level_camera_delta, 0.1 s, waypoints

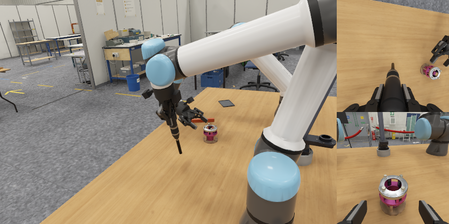R 119 511 1046, 67 41 -62, -68 0 -74, 85. L -17 356 800, 13 96 23, 47 -27 84, 31. Camera 586, -3 38 92, 100 8 0

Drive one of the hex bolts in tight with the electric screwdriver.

R503502498500500500500 L500499500499500500469
